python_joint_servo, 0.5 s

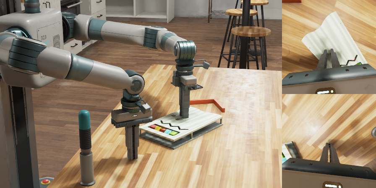R joints 106 48 -122 99 -82 68 -88, 615 -336 16, 0 0 -100, -72 -69 0, 7. L joints 84 9 -82 69 -98 94 -84, 704 6 50, 1 0 -100, 61 -79 0, 16. Torso joints 574. Base. Camera 1136 -1682 720, -32 89 -32, 94 34 -1
right.servo_j([1.846, 0.841, -2.132, 1.724, -1.436, 1.190, -1.532])
right.gripper.move(0.007)
left.servo_j([1.469, 0.162, -1.433, 1.197, -1.718, 1.644, -1.464])
left.gripper.move(0.016)
torso.move(0.574)
base.move(0.000, 0.000, 0.000)

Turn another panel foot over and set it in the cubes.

right.gripper.move(0.000)
left.servo_j([1.469, 0.157, -1.431, 1.184, -1.711, 1.646, -1.467])
left.gripper.move(0.031)
